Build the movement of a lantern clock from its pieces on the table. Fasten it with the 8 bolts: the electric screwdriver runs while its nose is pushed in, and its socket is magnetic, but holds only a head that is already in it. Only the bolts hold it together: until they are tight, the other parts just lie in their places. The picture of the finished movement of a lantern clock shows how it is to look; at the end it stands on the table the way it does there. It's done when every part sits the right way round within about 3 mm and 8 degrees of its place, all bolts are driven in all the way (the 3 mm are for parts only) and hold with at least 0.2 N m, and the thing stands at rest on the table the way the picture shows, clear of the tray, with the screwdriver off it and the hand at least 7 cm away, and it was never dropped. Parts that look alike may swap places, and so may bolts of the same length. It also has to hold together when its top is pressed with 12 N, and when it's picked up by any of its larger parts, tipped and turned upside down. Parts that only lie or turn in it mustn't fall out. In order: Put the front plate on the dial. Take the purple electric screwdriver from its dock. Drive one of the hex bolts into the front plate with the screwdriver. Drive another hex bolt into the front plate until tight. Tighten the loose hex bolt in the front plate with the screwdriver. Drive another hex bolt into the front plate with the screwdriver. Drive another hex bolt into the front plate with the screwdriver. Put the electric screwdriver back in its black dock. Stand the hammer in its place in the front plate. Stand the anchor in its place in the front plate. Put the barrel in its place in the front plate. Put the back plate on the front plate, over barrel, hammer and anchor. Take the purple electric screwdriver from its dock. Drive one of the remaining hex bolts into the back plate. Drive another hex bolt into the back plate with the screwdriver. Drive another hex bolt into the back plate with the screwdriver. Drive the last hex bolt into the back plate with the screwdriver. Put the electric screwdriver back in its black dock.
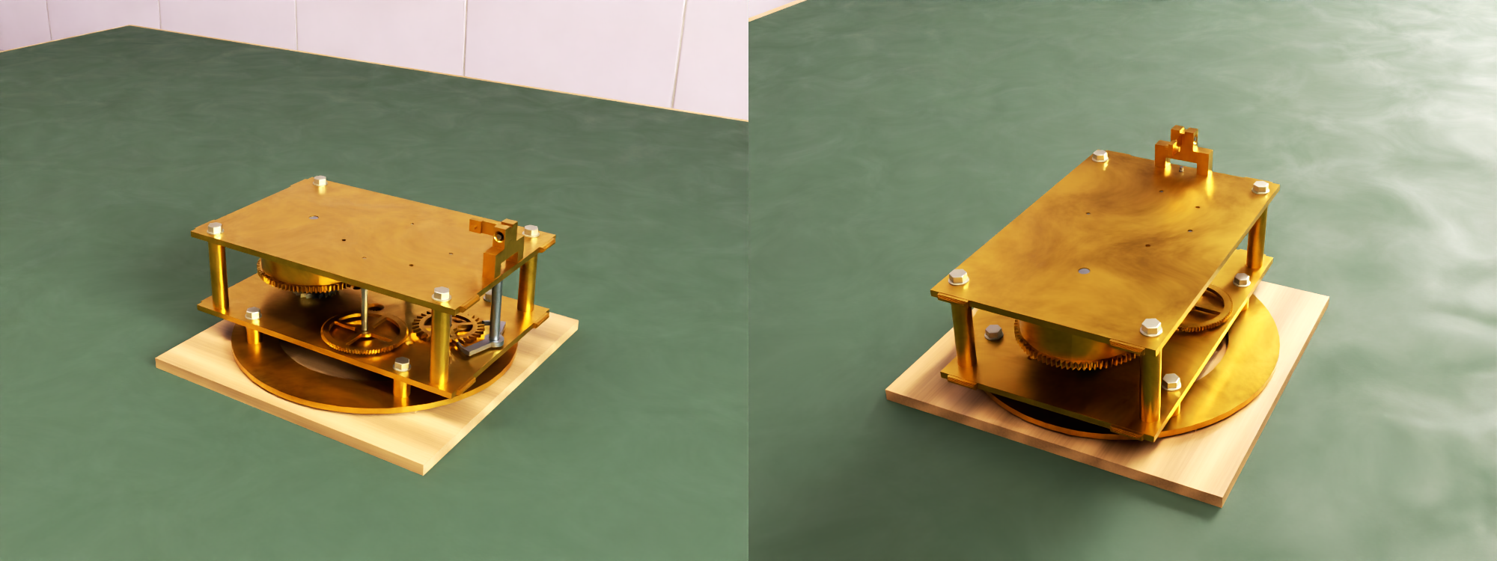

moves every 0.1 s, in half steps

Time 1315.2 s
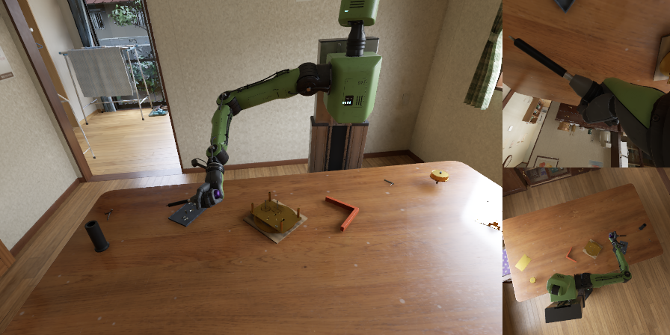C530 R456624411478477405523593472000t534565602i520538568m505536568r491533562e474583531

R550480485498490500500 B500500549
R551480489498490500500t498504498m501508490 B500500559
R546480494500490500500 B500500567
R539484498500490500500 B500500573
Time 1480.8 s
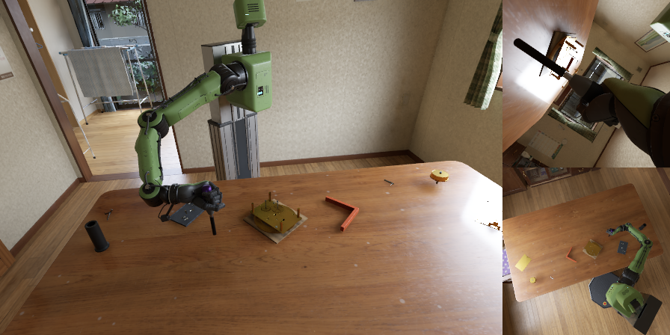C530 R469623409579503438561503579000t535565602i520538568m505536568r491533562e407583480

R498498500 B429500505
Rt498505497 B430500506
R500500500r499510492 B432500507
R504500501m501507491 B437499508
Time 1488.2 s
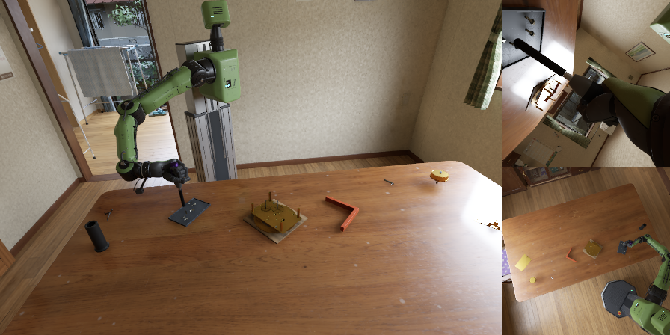C530 R436624448581503441559504581000t535565602i520537568m505536568r491533562e371583520

Rm501507491
hold
hold
hold
hold
Rm500507491r499510492
hold
Ri501508488
hold
hold
hold
hold
hold
Rm499507491
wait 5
Rm500507491
Rr499511493
hold
Rt498504498
hold
hold
Rr499510492
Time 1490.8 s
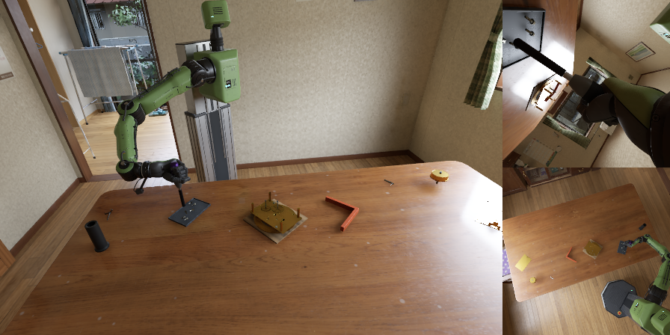C530 R436624448581503441559504581000t535565602i520538569m506536568r491533562e371583520

Rm501507491
hold
hold
hold
hold
Rm500507491
hold
hold
Rr499510491
hold
hold
hold
hold
hold
Rt499505497
Rm499507491
hold
hold
hold
Rr499510492
Rm500507491
hold
Rt499504497
hold
hold
hold
Rt499504498m501507491
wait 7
Rm500507491
hold
hold
R500502500500502502500
R500506498500504502500
R500510498
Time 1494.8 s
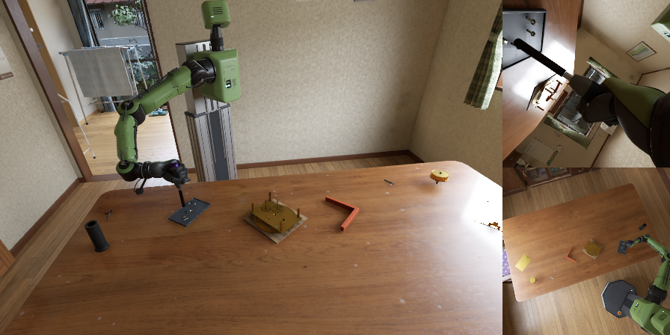C530 R436624448580503440560504580000t535565602i520538568m506536568r491533562e371584520

R500510500502506501500
R500512500502506501500m499507490
R498514500
R498516499500504502500t498504497
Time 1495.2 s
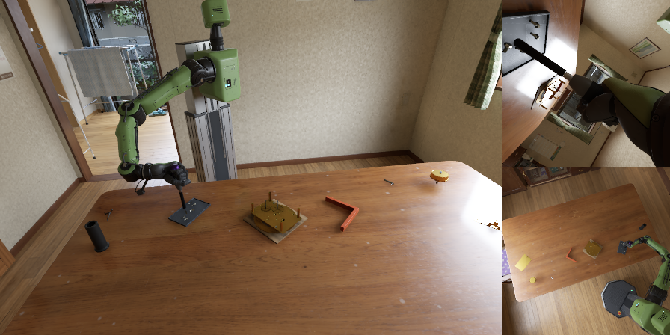C530 R436627448578503437562503578000t535565602i520538568m505536568r491533562e371585521

R499514496500506502500
R500512498502506501500
R500508498502506501500m500507491
R500504494500506502500
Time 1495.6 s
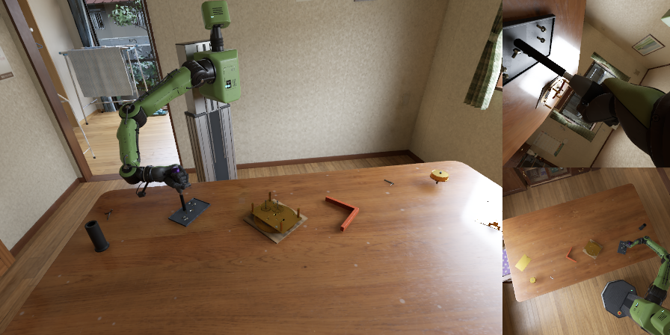C530 R435630447576504435565503576000t535565602i520538568m505536568r491533562e371587522

R503500489500508500500
R505498488500508500500
R505496488500506502500
R503498487500506502500
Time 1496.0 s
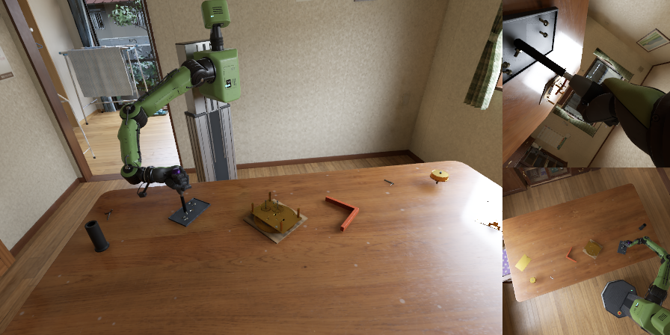C530 R436630445572504431569503572000t535565602i520538568m505536568r491533562e371588522

R503498487500506500500
R501500489500506500500i502508487m501507491
R502498491
R500498494502502501500t499504498
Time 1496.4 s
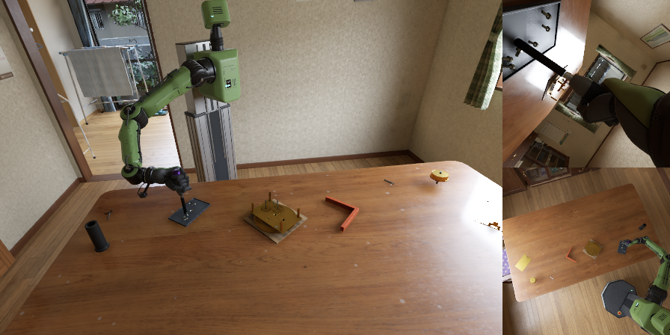C530 R436630442570503428572503570000t535565602i520537568m506536568r491533562e372589522

R499500496502502501500
R497500495
R495498495500502500500i501508487
R495498495
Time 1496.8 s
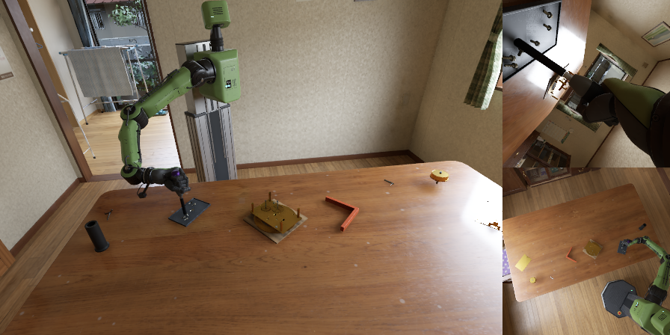C530 R435630441569504427573503569000t535565602i520537568m506536568r491533562e372589522

R497498495500502500500m500507491
R497500495500502502500
R498500492500504502500r499511493
R498498492
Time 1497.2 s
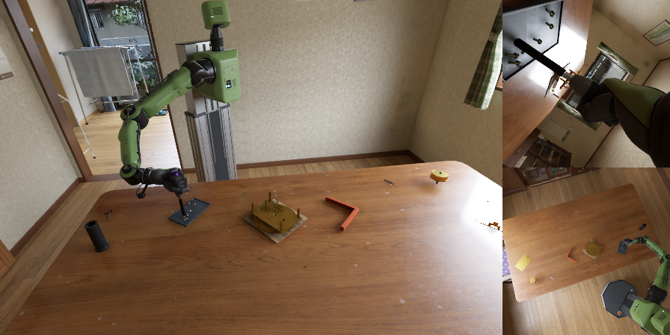C530 R434630440567504426574504567000t535565602i520538568m506536568r491533562e372589522

R499498494502504500500
R500498494502504500500
Rm499507491
R504498499500502502500r499510492
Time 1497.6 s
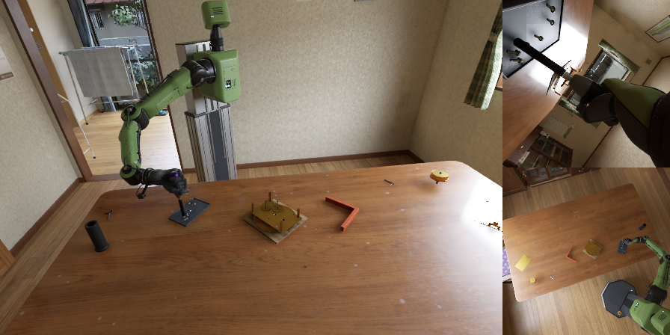C530 R434630438566504425575503566000t535565602i520538568m506536568r491534562e372590522

R504498501
R505498503t499504497
R503498505500498500500m500507491
R504500507
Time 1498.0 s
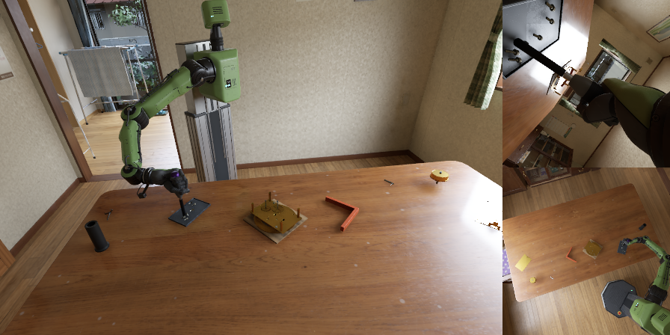C530 R435630439566504425575503566000t535565602i520538568m505536568r491533562e372589522

R506500507
R506498507500498502500
R506498507
R505500505
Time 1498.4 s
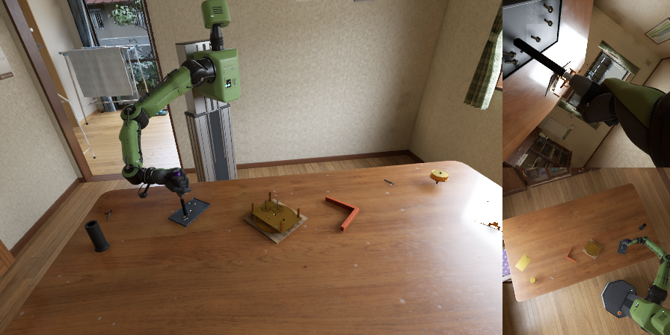C530 R436630440567504425574504567000t535565602i520538568m505536568r491533562e372589522

R507498502502498500500r500510491
R507498504
R507498504m501507491
R507500502
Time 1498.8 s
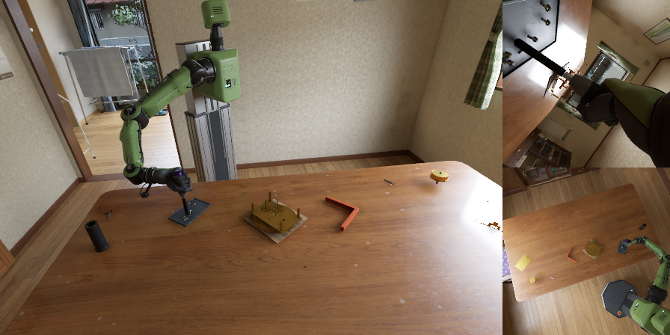C530 R437630441567504426574503567000t535565602i520537568m505536568r491533562e372589522

R507498502r499510492
R507498502
R508498500
R508498500500500502500t498504498
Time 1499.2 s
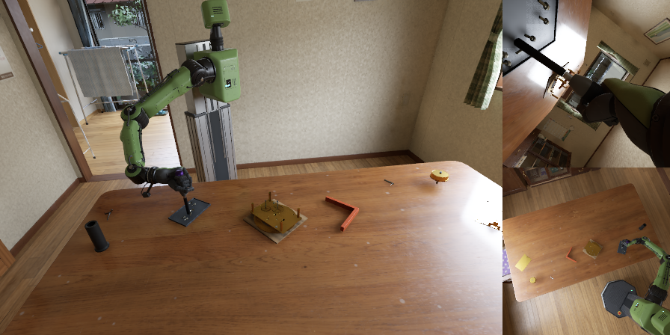C530 R438630441567504426574503567000t535565602i520537568m506536568r491533562e372589522

R508498500m500507491
R508500500
R508500500
R508498498500502500500i501508487
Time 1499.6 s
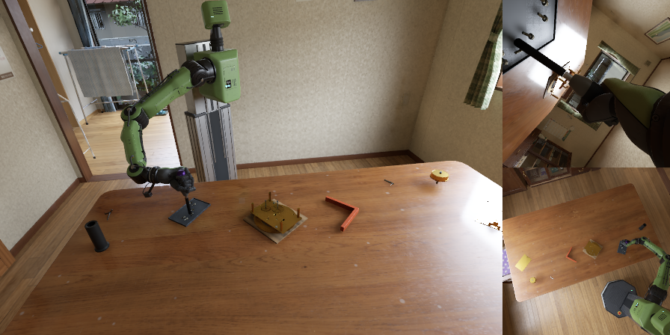C530 R440630441567504426574503567000t535565602i520538568m506536568r491533562e372590522

R506498499
R506498499502502501500
R507498496502504501500m499507491
R507498496r498510492
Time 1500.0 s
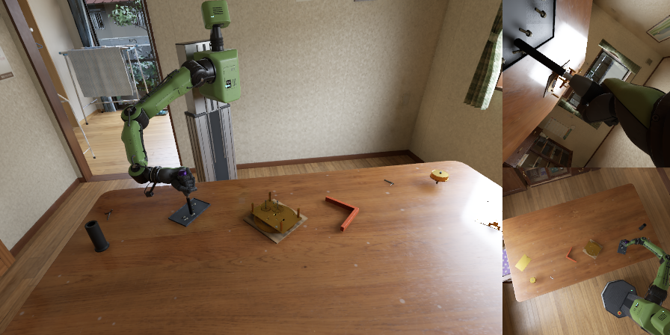C530 R441630440565504424575503566000t535565602i520538568m506536568r491533562e372590522

R506498499
hold
R502492501500498500500t499504497
R503484503500494500500
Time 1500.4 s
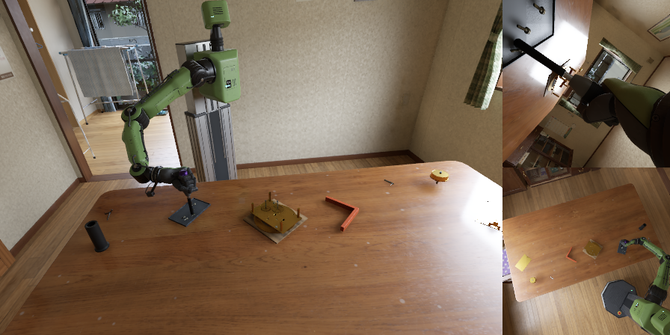C530 R442630440565504424576503565000t535565602i520537568m505536568r490533562e372590522

R504478499
R506478492m500507491
R507480488500502502500r500510492
R508484490
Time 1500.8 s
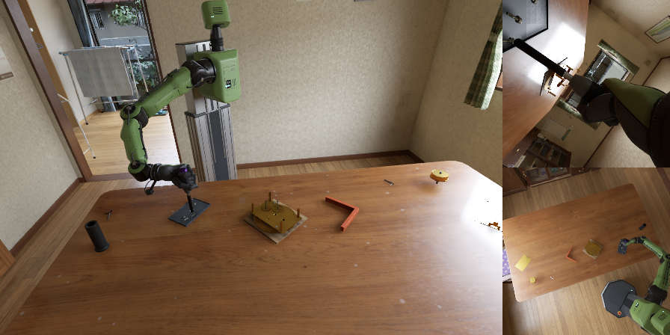C530 R443625439567504426574503567000t535565602i520537568m505536568r490533562e372588520

R505490495m501507491
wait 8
Rm500507490
hold
hold
hold
hold
Rm499507491
Rt499503498r499510492
hold
hold
hold
Rm500507491
hold
hold
hold
hold
hold
hold
Rm501507491
hold
hold
hold
hold
hold
Rm500507491
Ri501508488
hold
Rr498510492
hold
hold
hold
Rt498504498
Rr499511492
hold
Rm499507491
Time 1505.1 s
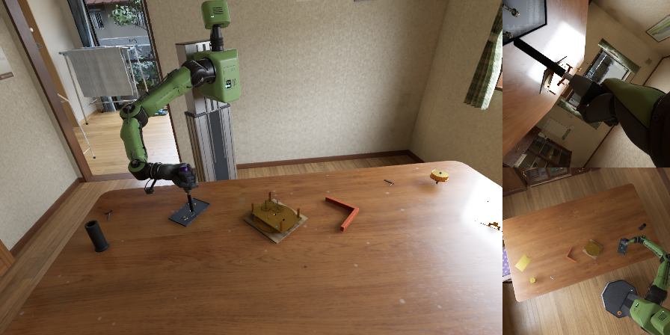C530 R444624438566504425575503566000t535565602i520538569m506536568r491533562e373587520

hold
Rr500510492
Rt499504498
Rm500507491
hold
hold
hold
hold
hold
Rm501507491
hold
Rt499505497
hold
Rr499510492
hold
Ri502508487m500507491
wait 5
Ri501508487
hold
Rm499507491
Rt498504496
hold
hold
hold
Rt499504498m500507491
hold
Rr498510492
Rt499504498
hold
hold
hold
Rr499510491
Rm501507491
hold
Rr500510492
hold
hold
Rm500507491
hold
hold
hold
Rt498503498
hold
R501504504
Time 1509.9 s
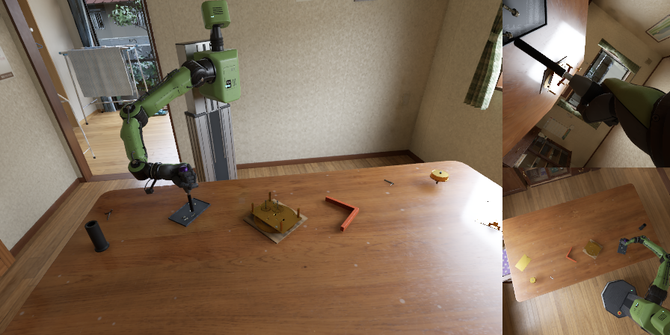C530 R444624438566504425575503566000t535565602i520538568m506536568r491533562e373587520

R500510508
R497516513503500503500m499507491
R497520513
R498518509500502502500r499510492
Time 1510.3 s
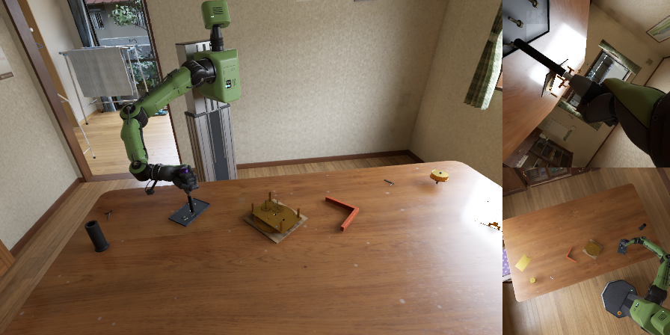C530 R443628440566505425575504566000t535565602i520537568m505536568r491533562e372588521

R499514502500504502500t499504498i501508487
R499508496502506501500
R499504496m500507491
R501502496500504500500
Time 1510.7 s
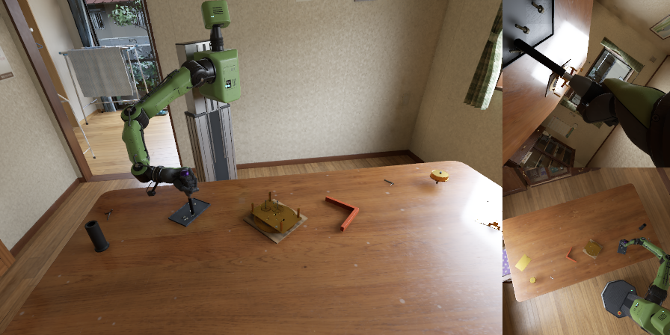C530 R443630440564506423577503564000t535565602i520538568m505536568r491533562e372590522

R503500495500504500500
R505498495500504502500
R505496495500504502500
R503498495
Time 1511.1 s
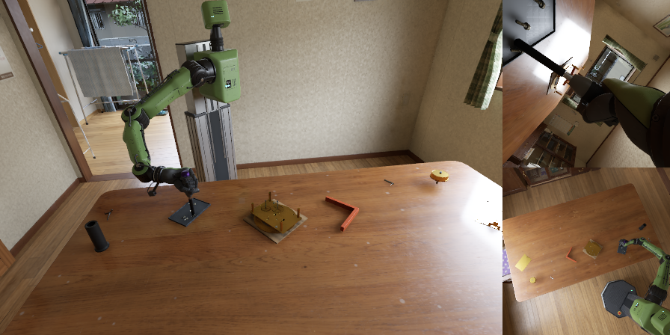C530 R443630438562505421578504562000t535565602i520538568m505536568r491533562e372590522

R499498496
R497498497502502500500
R497498495m501507491
R499500496500502500500
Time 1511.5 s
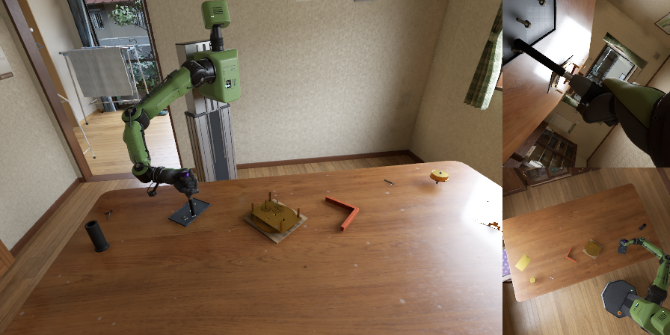C530 R443630437560505421579503561000t535565602i520538568m505536568r491533562e373591522

R499498496500504502500
R499498494
R499498494
R499500494500504500500
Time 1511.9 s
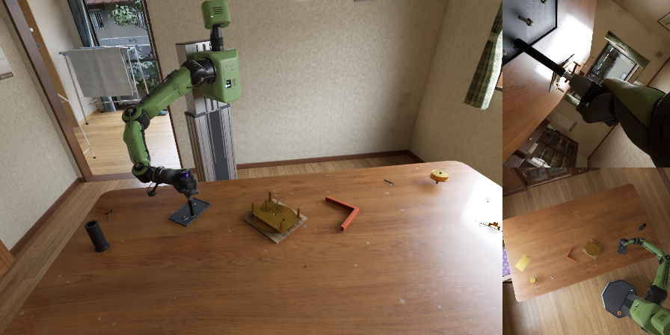C530 R442630436559506419581504559000t535565602i520538568m506536568r491533562e373591522

R500498492m500507491
R498500492500504500500
R498500490502506501500
R497498488502506501500
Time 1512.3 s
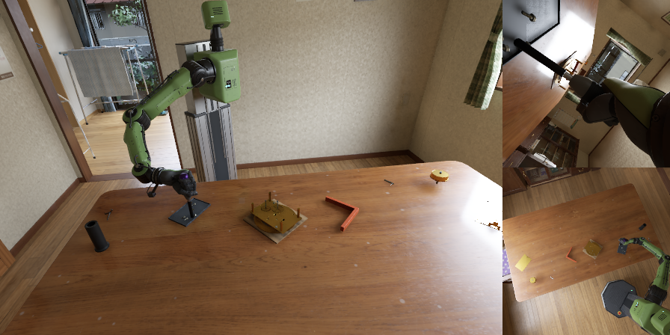C530 R442630434556505417583504556000t535565602i520538568m506536568r491533562e373592522

R498498490500506500500
R498498490500506500500
R498498490t499504497r498510492
R498496492
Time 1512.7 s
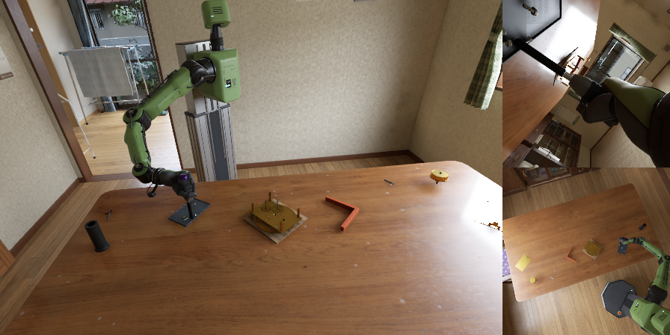C530 R441630432553505415585504553000t535565602i520538568m506536568r491533562e374592522

R499494496m499507491
R500484498500496502500
R505476503500494502500
R513476509502492500500r499511492
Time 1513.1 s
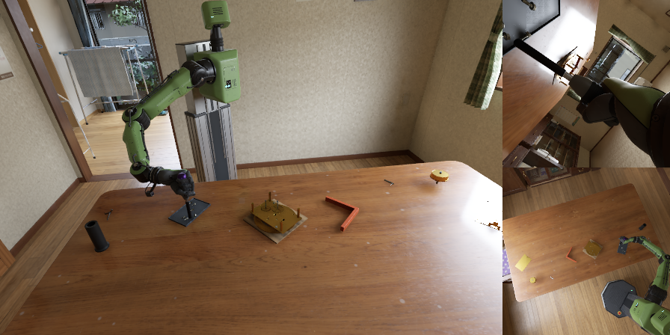C530 R441628431555505417583504555000t535565602i520537568m505536568r490533562e373590521

R519482512502492500500
R517488508m500507491
R512490505r500510492
R505492503500498500500
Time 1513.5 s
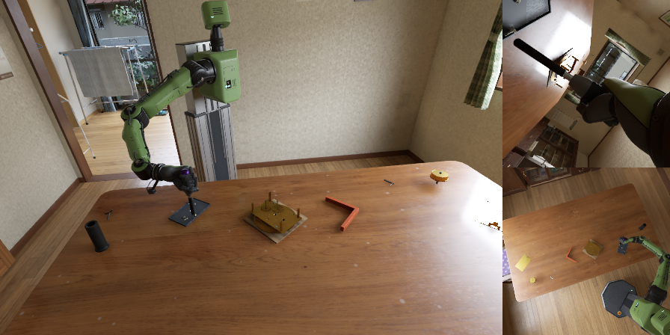C530 R444625433558506419581504558000t535565602i520538568m505536568r490533562e373588520

hold
hold
Rm501507491
hold
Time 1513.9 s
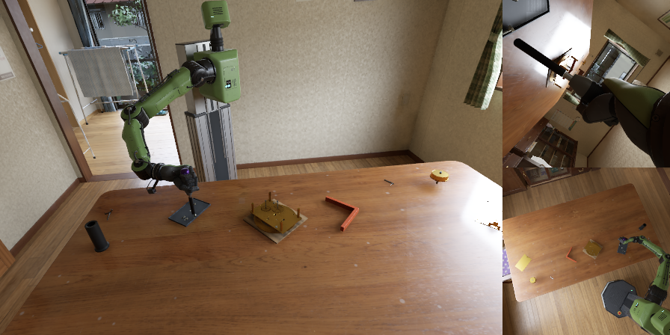C530 R445625433559505419581504559000t535565602i520538568m506536568r491533562e373589520

hold
hold
hold
hold
hold
Rt498504498
Rm500507491
hold
Rr499510492
hold
Rt499504498
hold
Rm499507491
hold
hold
hold
hold
Rt499504497
hold
Rm500507490
hold
hold
hold
Rm501507491
Ri502508487
hold
hold
hold
hold
Ri501508487
Rm500507491
hold
hold
hold
hold
Rm499507491
Rr498510491
hold
hold
hold
Rt498504497r499510492
Rm500507491
hold
hold
Rr500510492
hold
Rm501507491
Rt499503498
hold
hold
hold
hold
Rt498503499i501508487
Rm500507491
hold
hold
Rt499504498
hold
Rr499510492
Rm499507491
hold
Rt499504497
hold
hold
hold
Rm500507491
hold
hold
hold
hold
Rm501507491
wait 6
Rm500507491
hold
hold
hold
hold
hold
Rm499507491
Rt498504497r498510492
hold
